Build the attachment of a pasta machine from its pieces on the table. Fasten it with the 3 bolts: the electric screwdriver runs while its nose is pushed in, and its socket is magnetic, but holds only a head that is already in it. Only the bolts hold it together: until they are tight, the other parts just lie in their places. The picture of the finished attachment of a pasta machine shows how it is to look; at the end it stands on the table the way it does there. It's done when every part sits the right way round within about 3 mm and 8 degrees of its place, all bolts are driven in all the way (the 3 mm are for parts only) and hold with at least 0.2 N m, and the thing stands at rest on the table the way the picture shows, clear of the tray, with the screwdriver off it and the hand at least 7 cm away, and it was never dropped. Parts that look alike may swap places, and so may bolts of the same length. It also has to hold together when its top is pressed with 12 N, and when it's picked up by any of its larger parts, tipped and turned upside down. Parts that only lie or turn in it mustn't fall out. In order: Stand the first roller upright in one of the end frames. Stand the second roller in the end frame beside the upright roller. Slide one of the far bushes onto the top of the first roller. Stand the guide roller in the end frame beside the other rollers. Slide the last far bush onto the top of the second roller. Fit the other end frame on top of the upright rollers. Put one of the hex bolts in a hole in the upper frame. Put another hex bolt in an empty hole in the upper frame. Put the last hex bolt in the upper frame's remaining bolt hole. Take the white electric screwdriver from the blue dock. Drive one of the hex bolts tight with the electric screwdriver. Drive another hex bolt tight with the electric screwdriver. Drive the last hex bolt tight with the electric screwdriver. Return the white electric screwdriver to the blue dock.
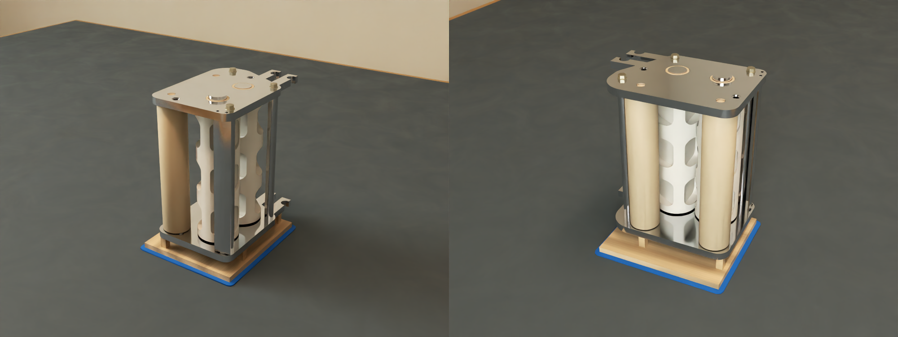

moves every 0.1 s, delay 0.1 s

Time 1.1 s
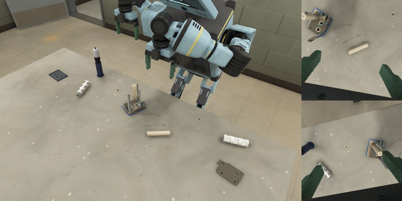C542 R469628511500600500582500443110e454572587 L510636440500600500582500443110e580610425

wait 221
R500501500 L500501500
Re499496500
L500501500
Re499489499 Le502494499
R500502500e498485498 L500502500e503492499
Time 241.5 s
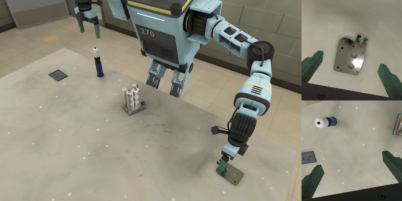C542 R419628515500600500582500443110e403549587 L581696371500600500566500576096e610613437

L507517495500501500495
L508520494
L508522493
L507521493
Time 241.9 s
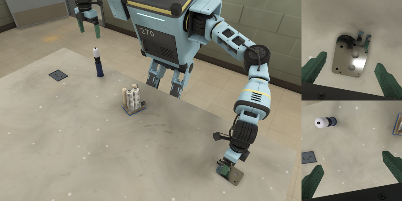C542 R419628515500600500582500443110e403549587 L584704369500600500566500575090e607616436

L505519495
L503516496
L502513498
L500509499
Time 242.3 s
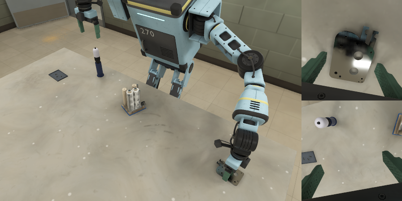C542 R419628515500600500582500443110e403549587 L586712367500600500566499575090e602621434

L500505500
L500503500
L501502500
hold
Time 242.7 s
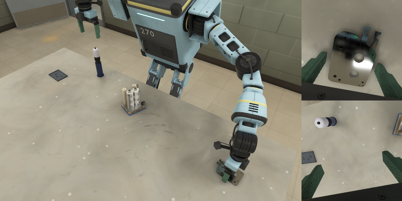C542 R419628515500600500582500443110e403549587 L586714367500600500566500575090e600623433

L500500500
L500500500500500500460
L500500500500500500460
L500500500500500500460
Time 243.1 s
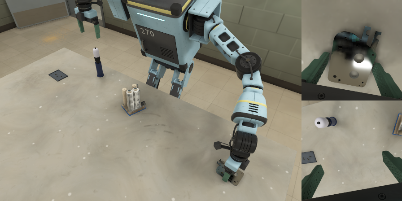C542 R419628515500600500582500443110e403549587 L586714367500600500566500575076e600623433

L500500500500500500490
L500500500500500500490
L500500500500500500490
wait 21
L500498500
L500495500
L499489501500501500500
L497482503500502500500
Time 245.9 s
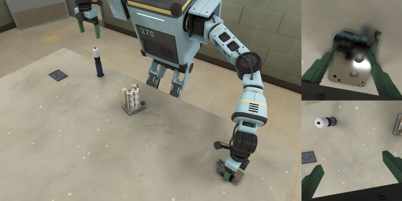C542 R419628515500600500582500443110e403549587 L586713367501600500566500575075e601622434

L492474507500505500500
L485468510500508500500
L480466515500510500500
L475466520500513501500
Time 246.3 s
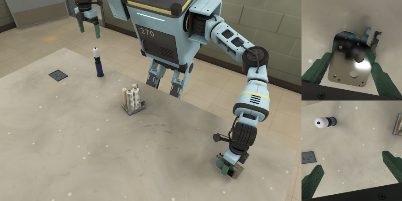C542 R419628515500600500582500443110e403549587 L583704369501600500571500570075e606617436

L472467524500515501500
L469468526501516500500
L468471527501517500500
L467474528501517500500e504490503
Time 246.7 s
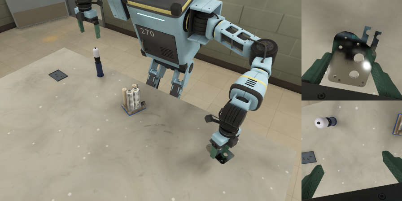C542 R419628515500600500582500443110e403549587 L569688380500600500586500550075e614611440

L467476530500517500500
L465477530500517500500
L464481531501517500500
L462482531501517500500
